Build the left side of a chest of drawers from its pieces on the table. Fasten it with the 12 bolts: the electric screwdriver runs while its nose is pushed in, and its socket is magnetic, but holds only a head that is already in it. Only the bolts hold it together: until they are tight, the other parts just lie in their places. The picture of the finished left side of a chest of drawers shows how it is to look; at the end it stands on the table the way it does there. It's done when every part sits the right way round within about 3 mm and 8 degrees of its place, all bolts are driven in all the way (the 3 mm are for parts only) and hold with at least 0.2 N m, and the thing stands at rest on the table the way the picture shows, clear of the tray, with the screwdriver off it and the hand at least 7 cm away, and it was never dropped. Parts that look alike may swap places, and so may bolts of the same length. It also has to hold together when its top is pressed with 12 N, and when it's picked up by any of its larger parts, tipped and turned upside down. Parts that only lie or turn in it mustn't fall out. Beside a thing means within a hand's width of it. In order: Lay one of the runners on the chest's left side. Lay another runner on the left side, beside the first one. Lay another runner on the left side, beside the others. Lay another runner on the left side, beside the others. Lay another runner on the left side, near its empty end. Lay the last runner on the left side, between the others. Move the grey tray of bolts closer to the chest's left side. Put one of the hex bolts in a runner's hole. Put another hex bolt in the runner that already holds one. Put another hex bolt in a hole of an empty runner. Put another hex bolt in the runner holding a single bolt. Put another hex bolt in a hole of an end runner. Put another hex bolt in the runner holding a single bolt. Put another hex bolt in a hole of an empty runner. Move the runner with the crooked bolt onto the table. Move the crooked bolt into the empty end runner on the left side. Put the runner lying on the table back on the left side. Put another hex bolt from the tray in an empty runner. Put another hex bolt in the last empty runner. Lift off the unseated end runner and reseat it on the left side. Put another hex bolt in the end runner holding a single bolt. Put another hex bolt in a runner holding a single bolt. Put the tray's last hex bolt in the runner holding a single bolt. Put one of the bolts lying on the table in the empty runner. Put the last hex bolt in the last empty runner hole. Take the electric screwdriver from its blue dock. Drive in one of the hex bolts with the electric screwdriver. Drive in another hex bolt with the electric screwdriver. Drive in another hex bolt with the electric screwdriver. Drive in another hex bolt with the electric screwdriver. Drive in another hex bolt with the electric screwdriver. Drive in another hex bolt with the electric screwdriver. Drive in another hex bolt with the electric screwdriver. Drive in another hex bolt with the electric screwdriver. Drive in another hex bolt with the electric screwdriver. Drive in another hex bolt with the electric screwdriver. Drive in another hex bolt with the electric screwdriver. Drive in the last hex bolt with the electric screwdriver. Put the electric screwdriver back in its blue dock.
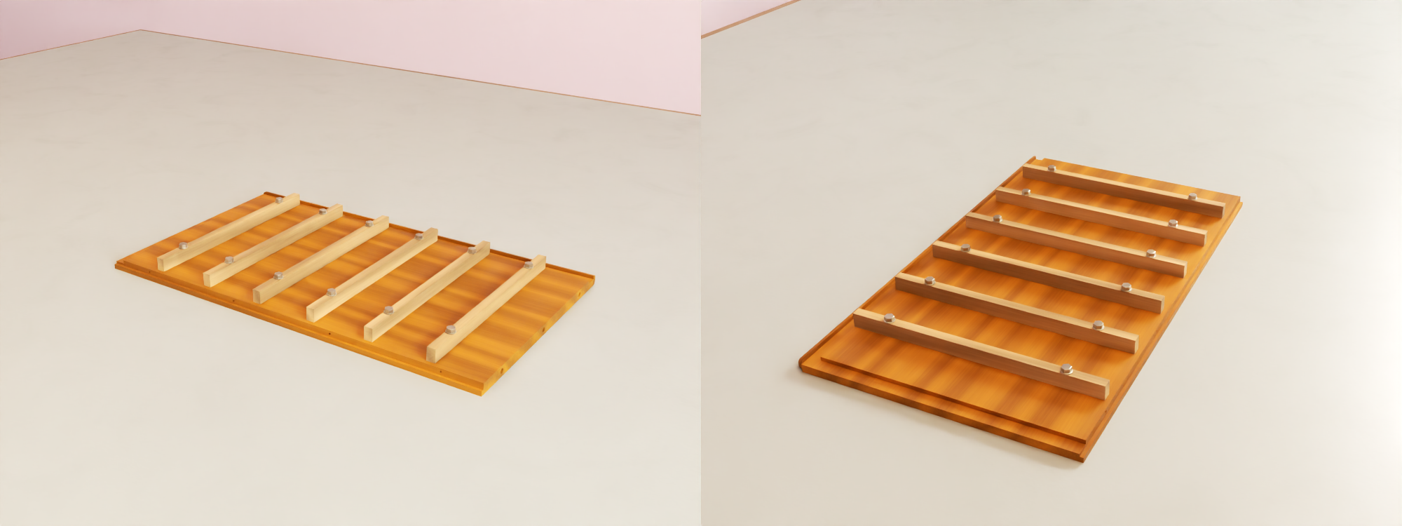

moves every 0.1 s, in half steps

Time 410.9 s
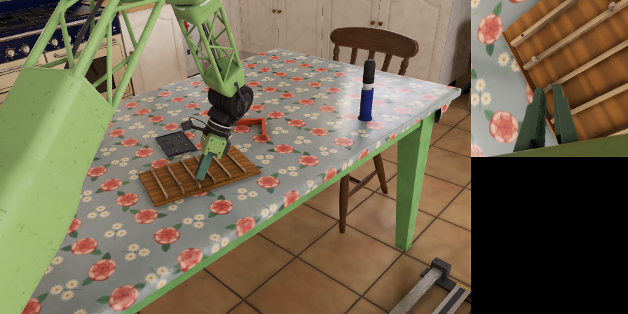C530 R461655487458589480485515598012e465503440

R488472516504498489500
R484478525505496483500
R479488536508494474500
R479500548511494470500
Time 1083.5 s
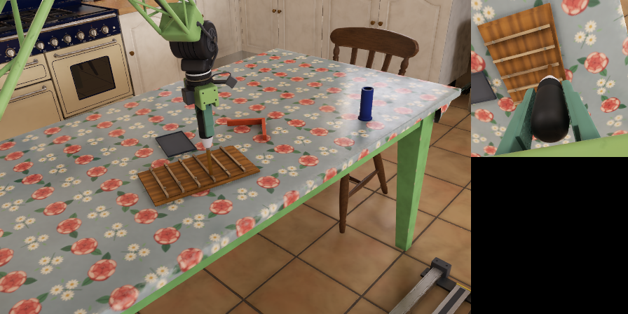C530 R471625492500600501544501410036e438490408

R500520500
hold
R500522500
hold
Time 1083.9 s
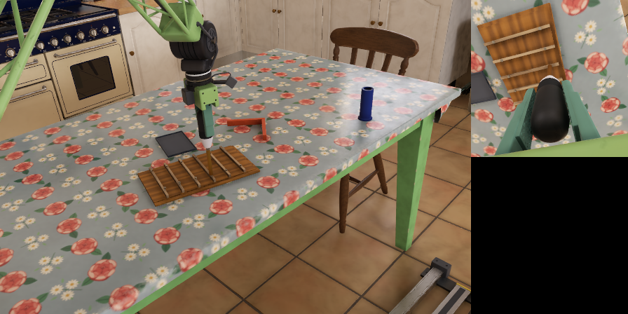C530 R471625492500600501544500410036e438490408

hold
hold
hold
hold
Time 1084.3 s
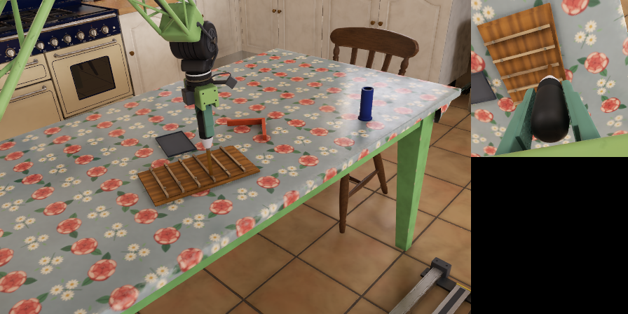C530 R471625492500600501544501410036e438490408

hold
R500522500
hold
hold
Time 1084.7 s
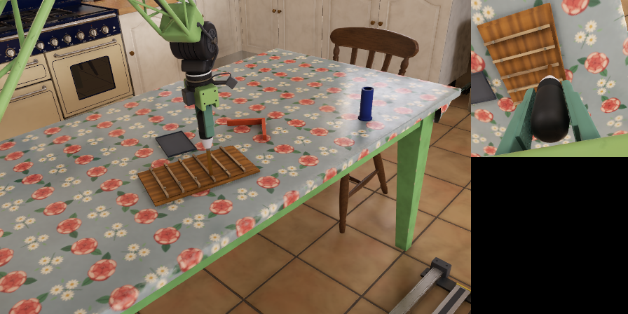C530 R471625492500600501544501410036e438490408

hold
R500522500
hold
R500524500
